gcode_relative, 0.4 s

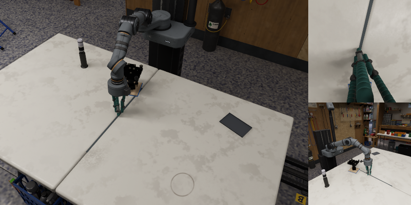R 713 72 17, 10 4 -99, 80 -60 6, 22. Base. Camera 1547 648 1098, -65 -29 -71, -44 90 4

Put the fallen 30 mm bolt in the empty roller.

G91 G1 X-1.3 Y-0.3 Z9.9
